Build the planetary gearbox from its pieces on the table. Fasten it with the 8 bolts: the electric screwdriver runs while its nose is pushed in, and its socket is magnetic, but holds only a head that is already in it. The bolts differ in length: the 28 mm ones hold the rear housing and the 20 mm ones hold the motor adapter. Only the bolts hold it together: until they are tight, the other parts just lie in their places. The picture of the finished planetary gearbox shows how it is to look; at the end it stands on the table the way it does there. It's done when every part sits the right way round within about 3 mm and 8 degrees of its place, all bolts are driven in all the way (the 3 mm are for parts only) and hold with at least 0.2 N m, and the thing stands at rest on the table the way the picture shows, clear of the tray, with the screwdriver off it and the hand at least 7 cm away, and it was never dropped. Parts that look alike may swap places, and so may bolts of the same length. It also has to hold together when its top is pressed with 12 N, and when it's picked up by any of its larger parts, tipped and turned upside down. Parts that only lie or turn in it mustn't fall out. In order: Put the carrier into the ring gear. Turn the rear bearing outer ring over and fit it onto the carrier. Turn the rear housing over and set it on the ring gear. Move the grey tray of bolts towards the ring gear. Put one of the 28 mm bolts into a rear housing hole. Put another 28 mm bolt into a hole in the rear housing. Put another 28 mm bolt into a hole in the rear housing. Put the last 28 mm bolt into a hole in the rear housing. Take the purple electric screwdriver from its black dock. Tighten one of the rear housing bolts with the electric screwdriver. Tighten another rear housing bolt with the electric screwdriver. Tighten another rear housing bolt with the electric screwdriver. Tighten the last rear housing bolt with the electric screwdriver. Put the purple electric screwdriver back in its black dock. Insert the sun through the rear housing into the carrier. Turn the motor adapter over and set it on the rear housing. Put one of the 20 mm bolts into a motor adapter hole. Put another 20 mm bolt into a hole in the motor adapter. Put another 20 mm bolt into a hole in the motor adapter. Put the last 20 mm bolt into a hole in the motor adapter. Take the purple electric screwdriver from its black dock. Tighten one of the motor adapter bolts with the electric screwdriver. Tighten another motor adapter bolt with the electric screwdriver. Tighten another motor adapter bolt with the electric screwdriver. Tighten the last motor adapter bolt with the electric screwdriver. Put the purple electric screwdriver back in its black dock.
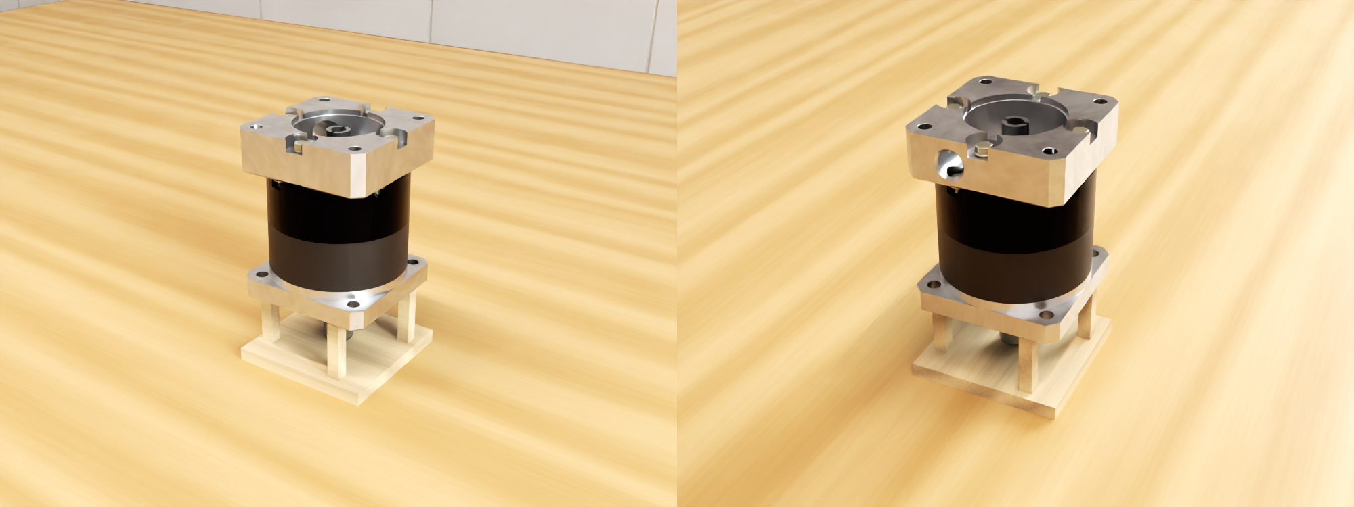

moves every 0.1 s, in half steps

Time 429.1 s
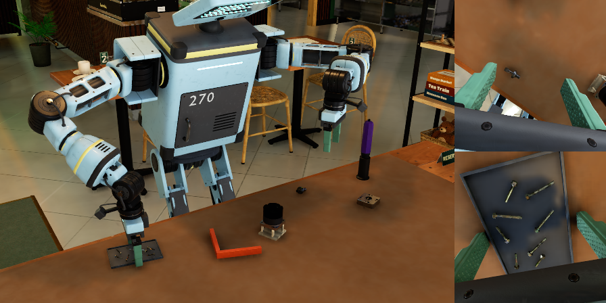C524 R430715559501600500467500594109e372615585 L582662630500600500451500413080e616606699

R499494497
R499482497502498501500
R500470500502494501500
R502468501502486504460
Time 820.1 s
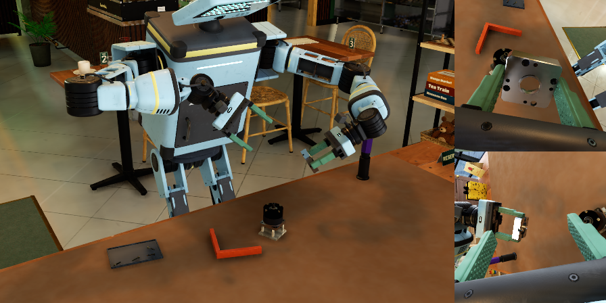C524 R521633584581557487444569454088e405598568 L557660600413548490488499599060e609619682

R485500502504480470500 L442478472468514541500e471572478
R486512501504480470500 L441474471466512540500e464582478
R487530499503480472500 L441474471466508540500e455588477
R487542499502482473500 L440472468465504542500e445586476
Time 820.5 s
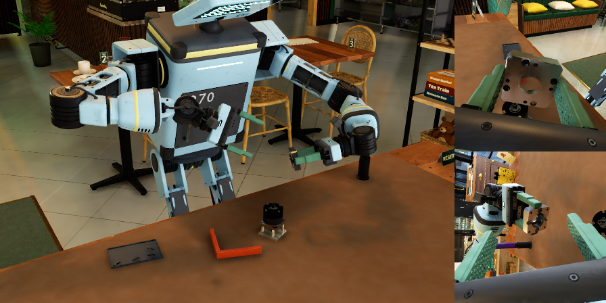C524 R518637584592538501468580449088e392606572 L545655593402517489493522597060e602636677

R495544501502484478500 L441474471465502542500e436584475
R503540502502488482500 L441476473465502542500e427580474
R511530502503492488500 L449476476468500537500e423570472
R516520500502496492500 L456478476471498532500e425558473
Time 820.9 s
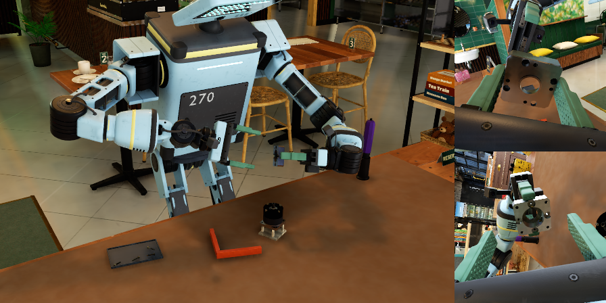C524 R519644584596527509481584449088e391615574 L533649588402486489484542589060e586652671

R516510500 L469484481478498524500
R513508501 L480492490488498516500e459526487
R509500501 L491494495493498507500
L496498500498500503500
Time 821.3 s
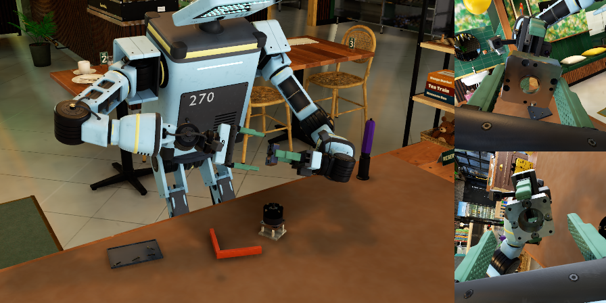C524 R522646584596526509482584449088e393618573 L529648586404475490478548585060e577658668

hold
hold
L500500500
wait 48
R504502500
R509504501
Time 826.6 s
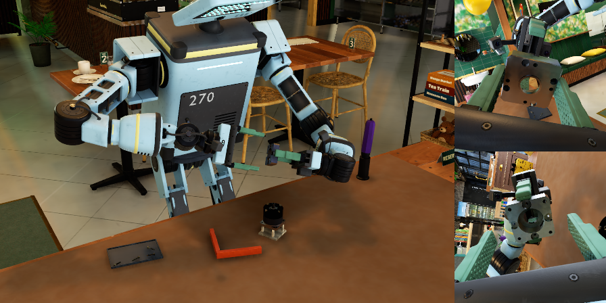C524 R522646584596526509482584449088e393618573 L529648586404475490479548585060e577658668

R517506503500498500500
R525508506
R529510506
R530512504499500497500
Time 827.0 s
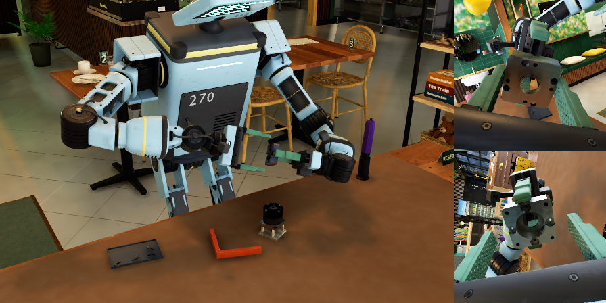C524 R527647585596526510483584449088e398621572 L529648586404475490479548585060e577658668

R525508501
R520506503500500500500
R511502502
R504502500
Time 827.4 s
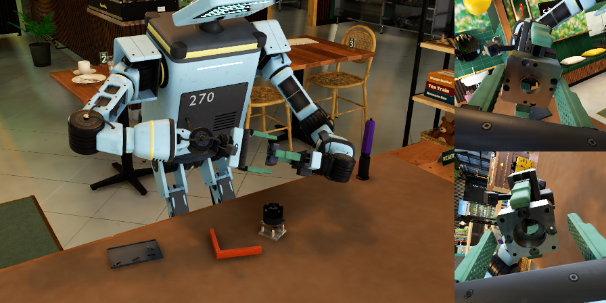C524 R531649586596525510483584448088e402624571 L529648586404475490479548585060e577658668

hold
hold
R500500500500500500460
R500500500500500500460
